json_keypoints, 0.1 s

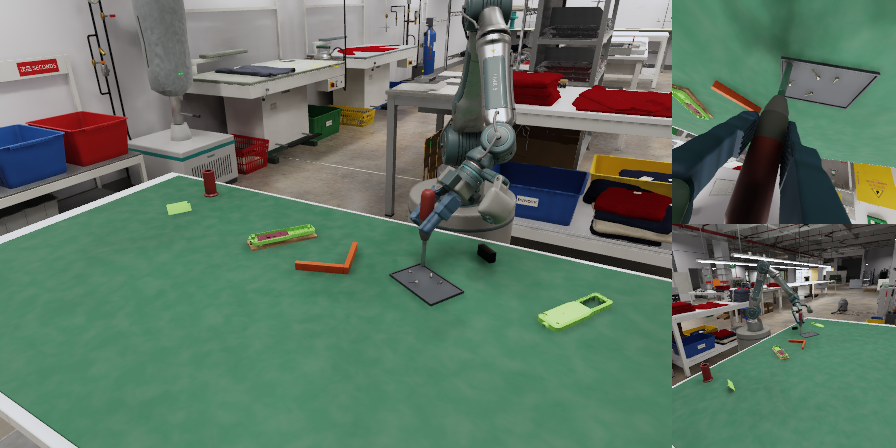R 518 61 118, 55 -45 -71, 63 77 0, 32. Base. Camera 1448 383 588, -78 -47 -43, -50 86 -2
{"arm": {"points": [452.1, 115.0, 203.3, 501.5, 41.3, 118.4, 534.2, 81.3, 118.5]}, "base": [0.0, 0.0, 0.000]}

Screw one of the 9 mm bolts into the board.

{"arm": {"points": [452.5, 114.8, 203.6, 504.5, 45.8, 118.0, 529.6, 76.5, 117.7]}}
